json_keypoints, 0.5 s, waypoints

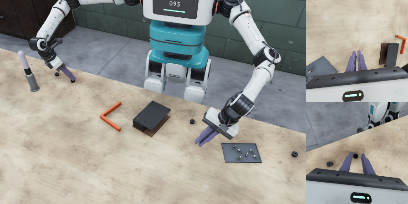R 309 -516 42, -34 25 -90, 60 80 0, 36. L 572 225 62, 3 -45 -89, -10 -89 45, 8. Base. Camera 1271 244 918, -70 -22 -68, -29 96 -1
{"right": {"points": [350.0, -546.7, 150.3, 292.4, -538.6, 41.8, 325.7, -494.0, 41.7]}, "left": {"points": [568.2, 279.0, 168.8, 571.0, 212.5, 67.9, 573.7, 237.3, 55.5]}, "base": [0.0, 0.0, 0.000]}

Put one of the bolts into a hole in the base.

{"right": {"points": [350.0, -546.7, 150.3, 292.4, -538.6, 41.7, 325.7, -493.9, 41.6]}, "left": {"points": [572.5, 217.4, 163.6, 571.3, 124.4, 86.9, 585.1, 138.6, 73.3]}}
